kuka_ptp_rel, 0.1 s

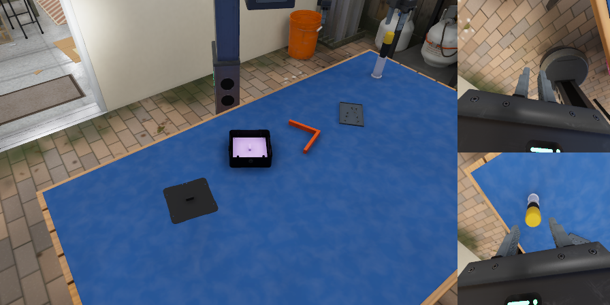R joints 102 -4 -128 67 -58 25 -36, 605 -53 253, 0 0 -100, 34 -94 0, 56. L joints 88 41 -124 115 -58 -15 -40, 418 300 134, 0 0 -100, -33 -94 0, 17. Torso joints 847. Base. Camera -192 -1403 873, 4 71 -70, 100 -7 -2

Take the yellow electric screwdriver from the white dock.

R: PTP_REL {A1 -0.16, A2 -0.02, A3 -0.02, A4 0.01, A5 0.07, A6 -0.15, A7 0.05}
